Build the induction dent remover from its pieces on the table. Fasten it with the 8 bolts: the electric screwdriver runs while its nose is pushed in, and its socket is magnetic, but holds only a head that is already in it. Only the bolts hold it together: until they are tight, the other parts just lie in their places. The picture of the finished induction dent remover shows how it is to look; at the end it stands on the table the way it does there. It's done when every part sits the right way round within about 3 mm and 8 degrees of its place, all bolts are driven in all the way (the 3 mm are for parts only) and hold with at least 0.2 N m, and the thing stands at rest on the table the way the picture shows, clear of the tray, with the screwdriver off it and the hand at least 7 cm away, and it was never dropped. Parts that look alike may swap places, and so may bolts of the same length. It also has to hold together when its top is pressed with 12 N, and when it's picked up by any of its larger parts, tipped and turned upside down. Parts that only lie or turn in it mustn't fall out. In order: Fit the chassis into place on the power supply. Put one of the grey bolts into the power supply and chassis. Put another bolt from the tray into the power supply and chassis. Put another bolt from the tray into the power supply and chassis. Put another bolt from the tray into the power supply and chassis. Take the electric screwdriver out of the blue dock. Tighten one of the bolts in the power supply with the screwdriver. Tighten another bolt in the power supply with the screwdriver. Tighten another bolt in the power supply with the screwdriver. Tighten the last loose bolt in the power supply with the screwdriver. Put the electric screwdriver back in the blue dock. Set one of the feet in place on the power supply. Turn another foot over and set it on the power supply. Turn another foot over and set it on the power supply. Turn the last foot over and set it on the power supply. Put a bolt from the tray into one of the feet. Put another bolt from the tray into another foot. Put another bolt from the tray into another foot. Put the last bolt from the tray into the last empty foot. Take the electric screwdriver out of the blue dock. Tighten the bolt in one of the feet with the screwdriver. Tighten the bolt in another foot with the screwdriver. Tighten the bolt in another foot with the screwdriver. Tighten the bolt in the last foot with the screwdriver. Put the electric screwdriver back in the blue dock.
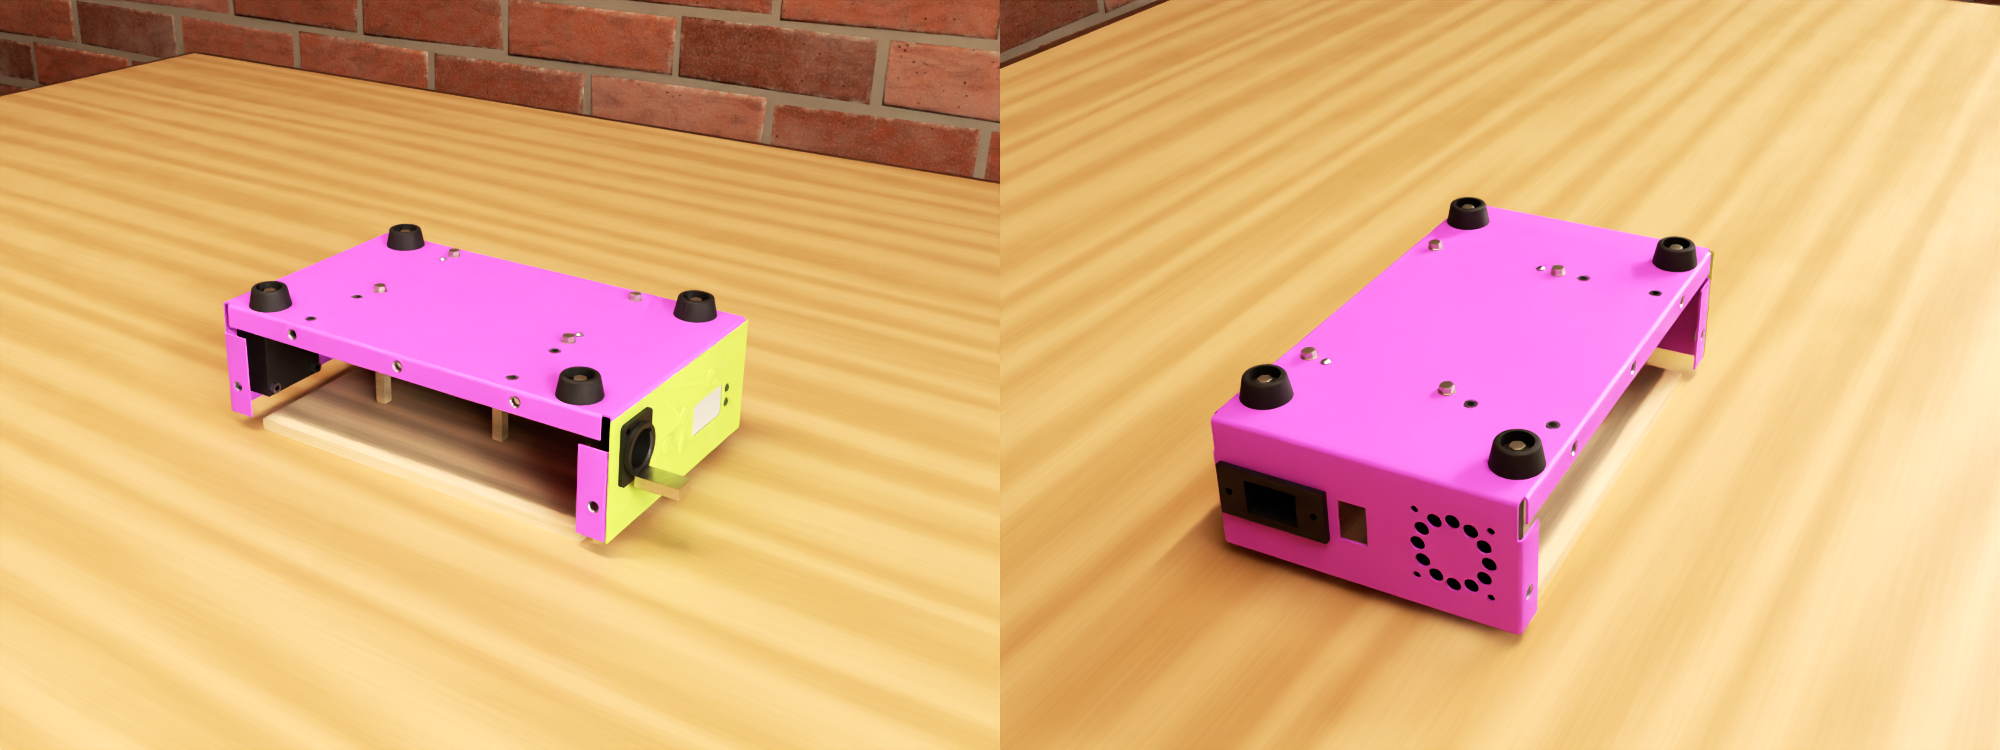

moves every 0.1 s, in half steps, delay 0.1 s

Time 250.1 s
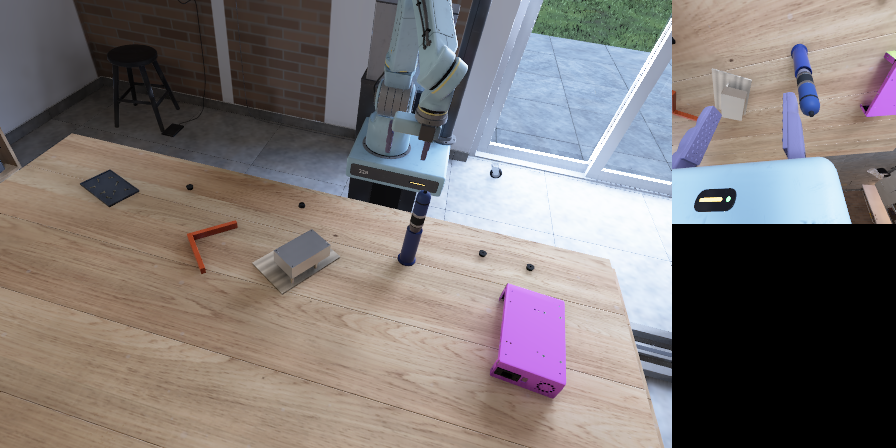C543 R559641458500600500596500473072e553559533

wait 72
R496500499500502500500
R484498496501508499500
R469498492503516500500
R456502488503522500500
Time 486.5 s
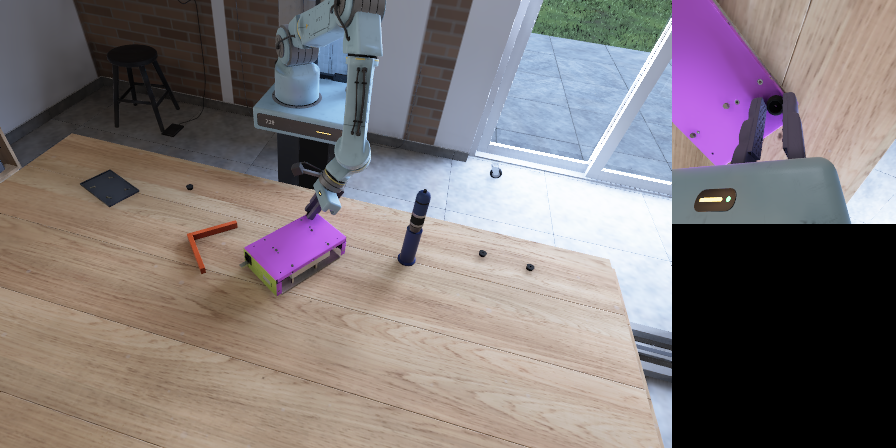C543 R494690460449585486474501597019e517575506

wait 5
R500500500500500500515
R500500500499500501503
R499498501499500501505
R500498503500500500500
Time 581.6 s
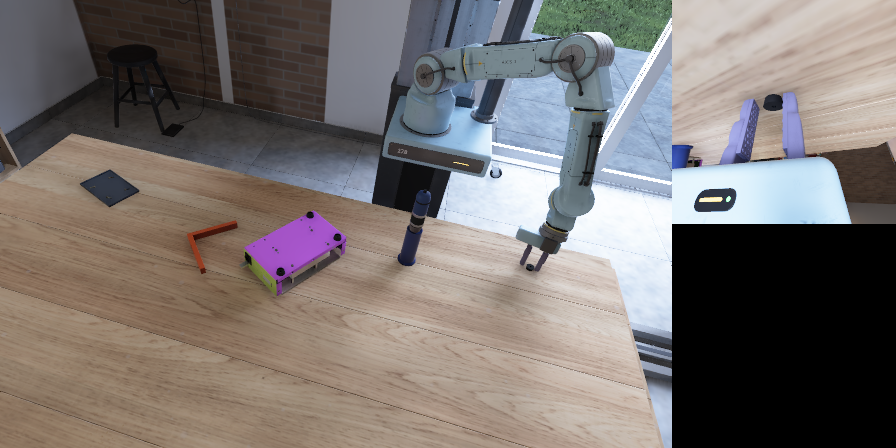C543 R646707434484594472586500449027e641585482

hold
hold
R500500500500500500490
hold
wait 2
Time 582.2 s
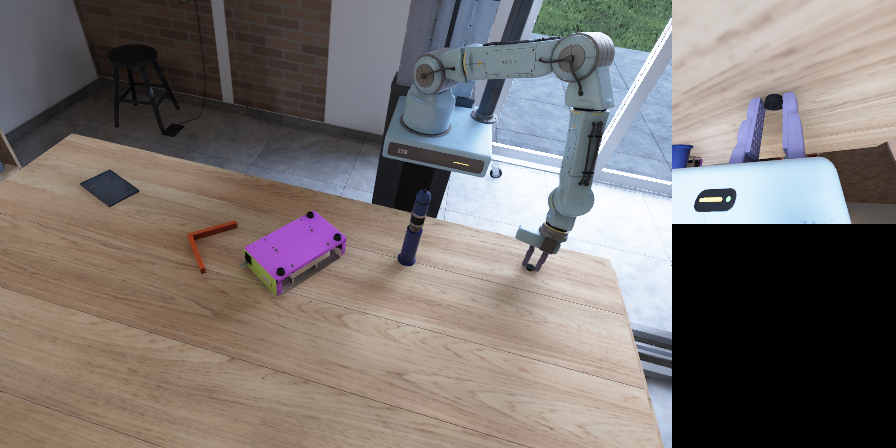C543 R645707434483594472586500449020e641585482

hold
R500500500500500500496
hold
hold
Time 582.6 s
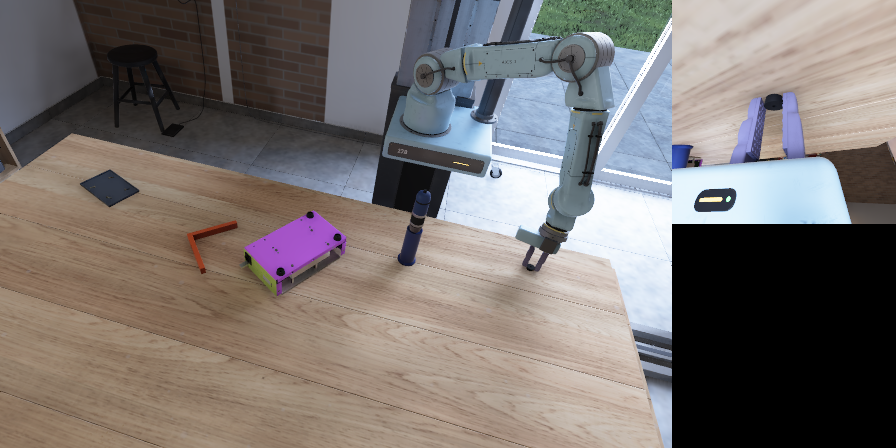C543 R646707434483594472586500449020e641585482

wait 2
R500500500504500499500
R500498503510500496500
R500496500514500491500
R500496500520500488500
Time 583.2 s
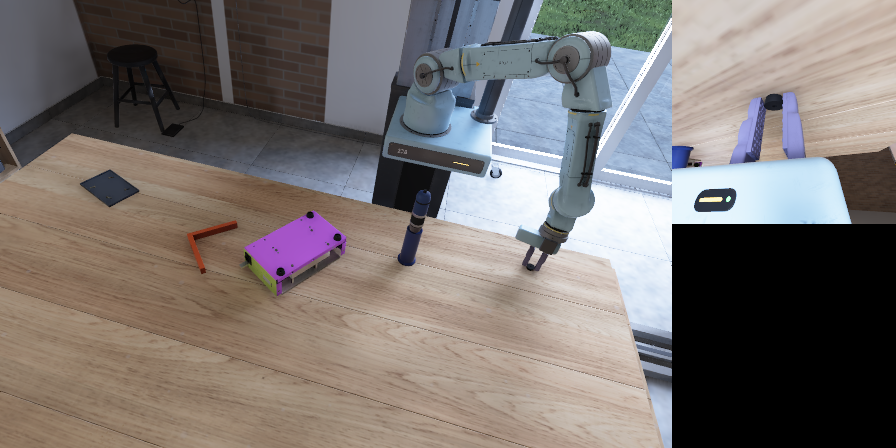C543 R646706434485596476586500449020e637585480

R500496500527500484500
R499496501534500480500
R500496503538500478500
R501496501542500474500
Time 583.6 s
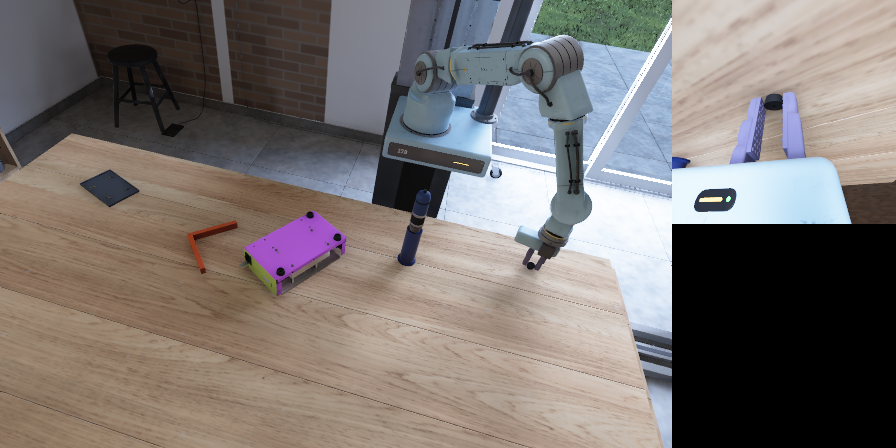C543 R645705435497600497586501449020e617585469

R503496500546500472500
R500494500549500469500e392580454
R501496501550500468500
R501498501550500468500
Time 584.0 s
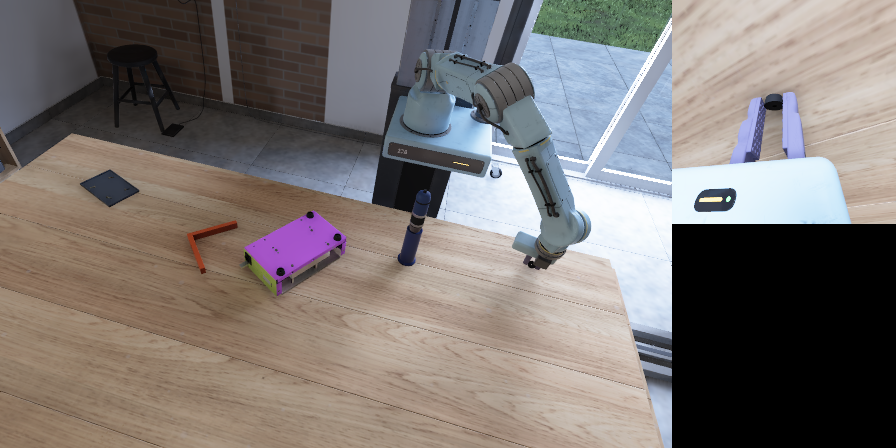C543 R646704435517594530586501449020e594598458

R503500503549500469500
R500502503549500469500
R500504503545500474500
R501506501539498477500
